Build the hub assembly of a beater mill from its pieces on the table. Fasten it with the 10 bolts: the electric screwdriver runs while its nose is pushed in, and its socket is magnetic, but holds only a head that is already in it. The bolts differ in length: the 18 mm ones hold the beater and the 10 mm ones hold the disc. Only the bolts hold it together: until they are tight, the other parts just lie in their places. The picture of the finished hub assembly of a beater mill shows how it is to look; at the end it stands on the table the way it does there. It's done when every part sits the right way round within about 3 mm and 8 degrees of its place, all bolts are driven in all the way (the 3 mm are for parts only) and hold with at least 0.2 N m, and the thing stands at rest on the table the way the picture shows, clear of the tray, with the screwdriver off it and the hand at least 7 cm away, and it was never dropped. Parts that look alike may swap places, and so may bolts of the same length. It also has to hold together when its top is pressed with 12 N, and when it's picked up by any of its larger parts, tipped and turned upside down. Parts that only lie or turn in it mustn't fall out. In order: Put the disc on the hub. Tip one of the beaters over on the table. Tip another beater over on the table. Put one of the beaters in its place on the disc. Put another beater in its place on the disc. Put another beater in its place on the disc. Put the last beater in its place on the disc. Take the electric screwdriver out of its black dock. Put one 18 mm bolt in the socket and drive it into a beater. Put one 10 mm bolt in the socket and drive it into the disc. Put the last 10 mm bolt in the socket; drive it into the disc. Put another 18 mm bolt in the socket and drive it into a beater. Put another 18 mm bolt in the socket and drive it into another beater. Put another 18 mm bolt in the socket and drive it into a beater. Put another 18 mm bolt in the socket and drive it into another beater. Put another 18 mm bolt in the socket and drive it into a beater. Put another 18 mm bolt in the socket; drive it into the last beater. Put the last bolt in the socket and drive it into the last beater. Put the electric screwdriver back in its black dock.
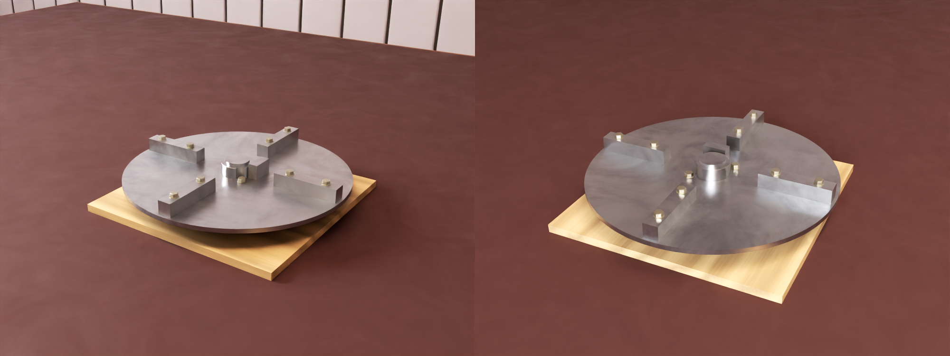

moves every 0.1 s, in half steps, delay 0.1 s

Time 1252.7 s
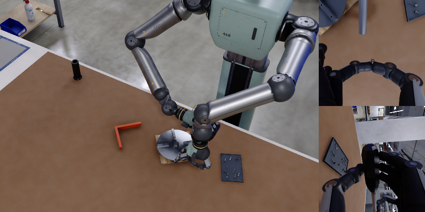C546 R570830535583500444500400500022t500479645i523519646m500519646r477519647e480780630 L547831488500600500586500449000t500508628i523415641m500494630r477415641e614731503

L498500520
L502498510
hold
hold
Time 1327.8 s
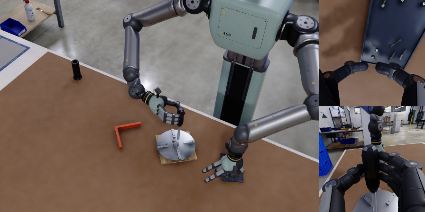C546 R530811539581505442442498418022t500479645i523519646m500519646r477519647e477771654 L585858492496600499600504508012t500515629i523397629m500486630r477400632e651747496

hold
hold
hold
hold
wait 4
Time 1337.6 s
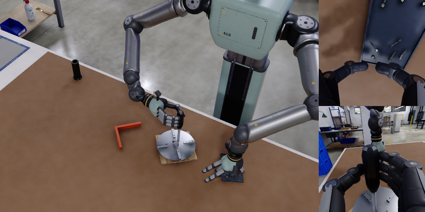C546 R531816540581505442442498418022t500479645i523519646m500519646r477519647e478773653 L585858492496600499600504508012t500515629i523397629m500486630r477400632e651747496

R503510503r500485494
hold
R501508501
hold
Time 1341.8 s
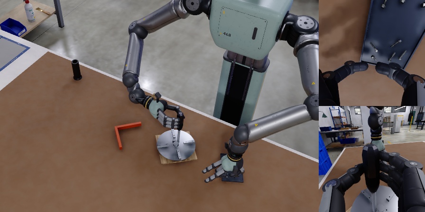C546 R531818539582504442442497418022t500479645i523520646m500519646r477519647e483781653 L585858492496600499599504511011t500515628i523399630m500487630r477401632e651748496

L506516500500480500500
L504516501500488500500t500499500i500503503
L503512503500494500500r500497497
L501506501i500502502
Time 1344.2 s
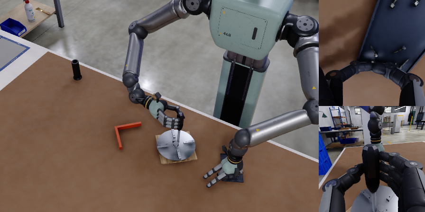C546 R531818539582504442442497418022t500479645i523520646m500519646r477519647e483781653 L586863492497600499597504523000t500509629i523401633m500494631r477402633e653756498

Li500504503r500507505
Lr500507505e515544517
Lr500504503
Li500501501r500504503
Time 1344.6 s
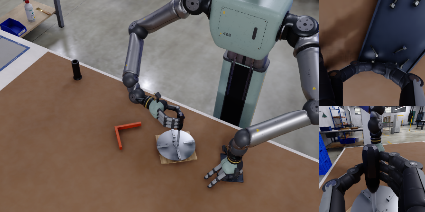C546 R531818539582504442442497418022t500479645i523520646m500519646r477519647e483781653 L586863492496600499597504523000t500509629i523407637m500495631r477409638e654759499

Li500502501r500503502
L503498500r500501501
L503494500i500501500
L503488500i500503502
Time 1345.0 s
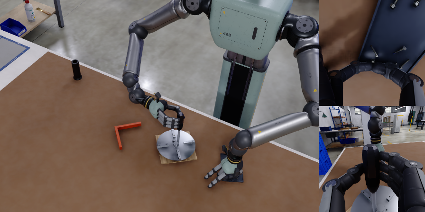C546 R531819539582504442442497418022t500479645i523520646m500519646r477519647e483781653 L586862492496600499597504523000t500509629i523409638m500495631r477409638e655761500

L501484501i500505503m500504498r500499499
R502508504 L501482501
L501484501
L500486500i500503501
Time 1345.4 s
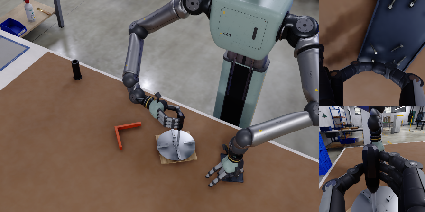C546 R531818539582504442442497418022t500479645i523520646m500519646r477519647e483781653 L587860492496600499597504523000t500509629i523412640m500495631r477410639e656760499

hold
L500496500i500502501
hold
hold
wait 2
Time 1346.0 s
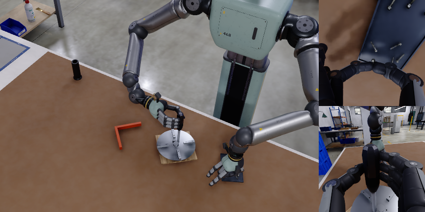C546 R531819539582504442442497418022t500479645i523520646m500519646r477519647e483781653 L586858492497600499597504523000t500509629i523416642m500495631r477412640e656759499

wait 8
Rt500526489
hold
hold
R502510504
hold
R502508504
hold
hold
hold
hold
hold
hold
Re516520498
hold
hold
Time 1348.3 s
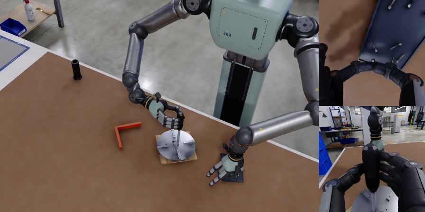C546 R531819539582504442442497418022t500479645i523520646m500519646r477519647e485784653 L586858492497600499597504523000t500509629i523416642m500495631r477412640e656759499

hold
hold
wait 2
L501494501
R503506503 L500486500
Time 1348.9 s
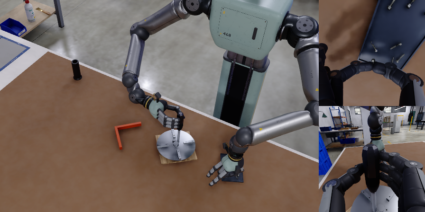C546 R531819540582504442442497418022t500479645i523520646m500519646r477519647e485784653 L586858492497600499597504523000t500509629i523416642m500495631r477412640e656759499

R503500503 L499472501
R502494504 L499462504e500474492
R502486504 L499454504e498460487
R501478501 L497448500500502500500e494452486
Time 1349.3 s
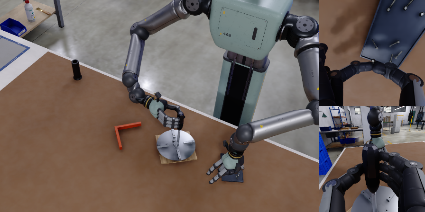C546 R531817540582505442442498418022t500479645i523520646m500519646r477519647e485783654 L586852492496600499597504523000t500509629i523416642m500495631r477412640e657753497

R507464501496500502500 L486452497501510499500e480450486
R513458504492500506500 L469454492501520499500
R524464509485500510500 L447462491501532499500t500497498e438456493
R534470513476500516500 L428466489501542499500
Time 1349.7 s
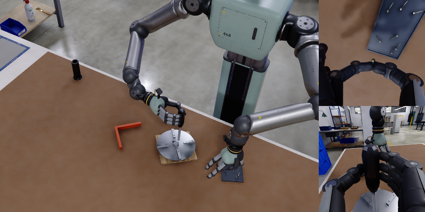C546 R532811540581505442442493419022t500479645i523519646m500519646r477519647e484782657 L581842491497600500599503512000t500509629i523416642m500495631r477412640e649744495

R544482515467498521500 L418468488499546499500e405464506
R557490516460498525500 L413470489499548499500
R563498516457498528500 L413470489499550499500e396460522
R560504513457498531500 L422474492499546499500
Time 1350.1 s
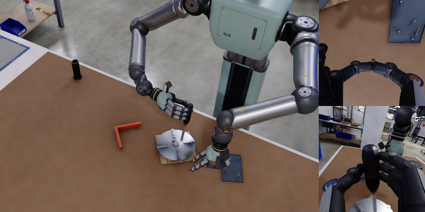C546 R541807543581503442446467422022t500479645i523519646m500519646r477519647e485781660 L565836488498600500598502482000t500509629i523416642m500495631r477412640e634738496

R558512509455498532500 L429476499499540499500
R554522502458498529500 L448484508499530499500e436484527
R552526500455498529500 L464486518499520501500
R552530500455498529500 L484492526499510501500
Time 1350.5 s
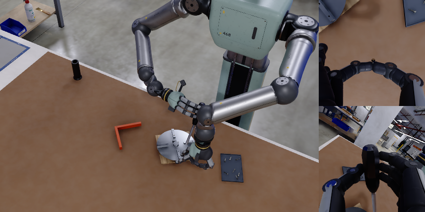C546 R553810544582502442458434438022t500479645i523519646m500519646r477519647e487784661 L549832488500600500589500454000t500509629i523416642m500495631r477412640e616732502

R549534495457498531500 L495496526
R542538488457498531500 L500500520
R538540481455498529500t500527488e512518459
R533544477457498531500
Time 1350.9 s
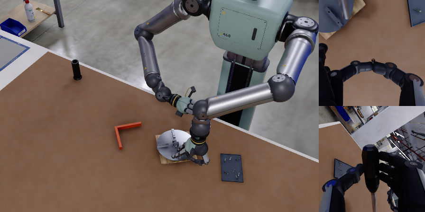C546 R564819543582500443478408468022t500479645i523519646m500519646r477518647e491790654 L546831492499600500586501450000t500509629i523416642m500495631r477412640e614731502

R526542475461498529500r500485495
R522538477465498525500
R517526480474498519500 L503498503500500500500
R511516488483500512500
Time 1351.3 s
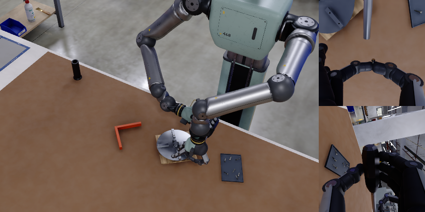C546 R568827538583500444495400493022t500479645i523519646m500519646r477518647e493793648 L546831492499600500586501450000t500509629i523416642m500495631r477412640e614731502

R507508496492500506500
R506502500497500503500 L503498500
hold
hold
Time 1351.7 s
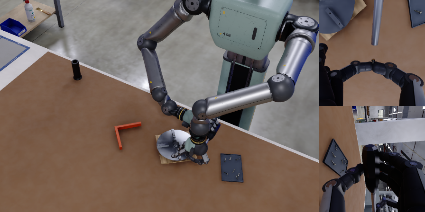C546 R570830536583500445500400501022t500479645i523519646m500519646r477518647e494794645 L546831492499600500586501450000t500509629i523416642m500495631r477412640e614731503

hold
hold
hold
hold
hold
R501498501
hold
hold
hold
hold
hold
hold
hold
hold
hold
hold
Lm500503498
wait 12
Ri500485495
hold
hold
hold
hold
hold
hold
hold
hold
L503498503m500504497
L506498506
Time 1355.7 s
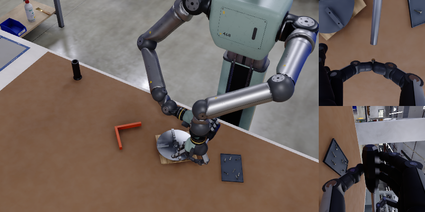C546 R570830536583500445500400501022t500479645i523519646m500519646r477518647e494794645 L546831492499600500586501450000t500509629i523416642m500495631r477412640e614731503

L507498510
L509498517
L512500522
L513500521
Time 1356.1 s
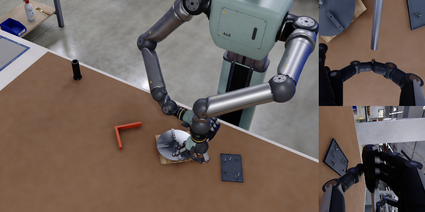C546 R570830536583500445500400501022t500479645i523519646m500519646r477518647e494794645 L548831495499600500586500450000t500509629i523416642m500495630r477412640e616731502

L512500517
L509498511
L507498510
L507498510
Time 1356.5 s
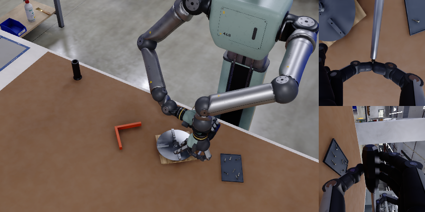C546 R570830536583500445501400501022t500479645i523519646m500519646r477518647e494794645 L549831498499600500586501450000t500509629i523416642m500495630r477412640e617731501

L507498510
L509498511
L509498511
L509498511
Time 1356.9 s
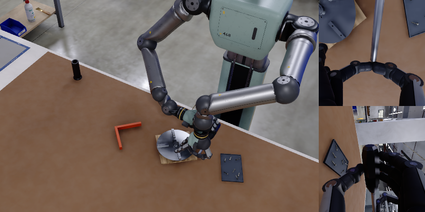C546 R570830536583500445500400501022t500479645i523519646m500519646r477518647e494794645 L550831499499600500586501450000t500509629i523416642m500495630r477412640e618731501

L509500511
L507500510
hold
hold
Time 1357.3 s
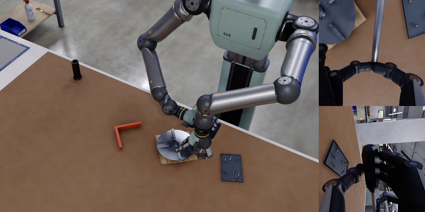C546 R571830537584500445500400501022t500479645i523519646m500519646r477519647e494794645 L551831500499600500587501450000t500509629i523416642m500495630r477412640e619731500

hold
L504500507
hold
L503500506
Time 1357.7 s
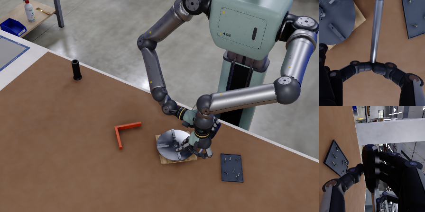C546 R570830537584500445500400501022t500479645i523519646m500519646r477518647e494794645 L551831500499600500586500450000t500509628i523416642m500494631r477412640e619731500

hold
L502500504
L503500503
L503498503
hold
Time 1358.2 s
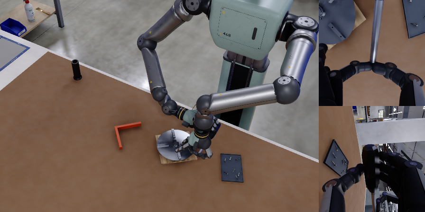C546 R570830537583500445500400501022t500479645i523519646m500519646r477518647e494794645 L550831500499600500586500450000t500509628i523416642m500494631r477412640e619731500

hold
L503500506
Le513584504
hold
L510504501501500499500
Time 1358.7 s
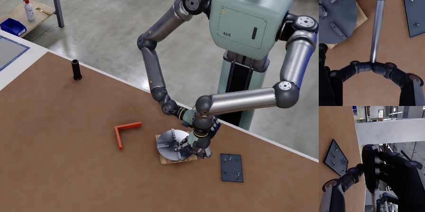C546 R570830537583500445500400501022t500479645i523519646m500519646r477518647e494794645 L550831500499600500586501450000t500509628i523416642m500494631r477412640e620737500

Lt500498499i500499499m500504497
Li500497499m500504498r500495496
Li500496498r500494496
L503500506i500495497m500503498r500493495
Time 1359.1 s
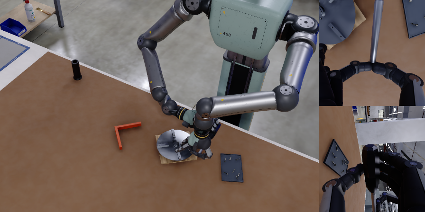C546 R570830537583500445500400501022t500479645i523519646m500519646r477518647e494794645 L550831500499600500586500449000t500509628i523413641m500494631r477411640e621742501

L503500503i500496497r500493495
L500500500t500499499i500496497r500495496
L497500494i500496498
L494498489i500497498r500497498
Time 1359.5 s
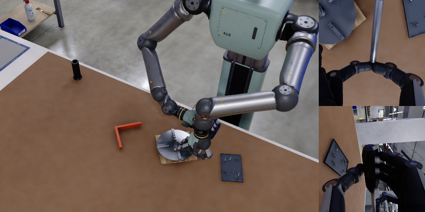C546 R570830536583500445501400501022t500479645i523519646m500519646r477518647e494794645 L550831499500600500586500449000t500509628i523408638m500494631r477406636e620742501

L491498483t500499500
L490498482i500498498m500502499
L491498483i500498499
L493498487r500499499
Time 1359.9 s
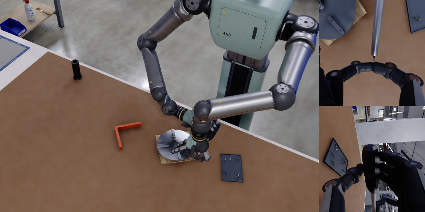C546 R570830536583500445501400501022t500479645i523519646m500519646r477518647e494794645 L548831496500600500586501449000t500509628i523406636m500496630r477403634e618741502

L497500494
Li500498498
L503498500r500501501
Lr500502501
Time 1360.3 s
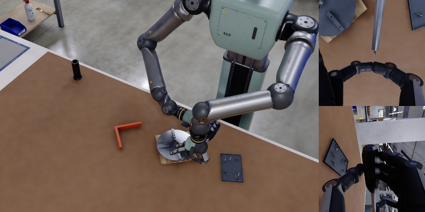C546 R570830536583500445500400501022t500479645i523519646m500519646r477518647e494794645 L547832494499600500586501449000t500509628i523405636m500496630r477403634e616741503

Li500496497r500502501
Lr500500499e499526504
Lr500501500
L504500501
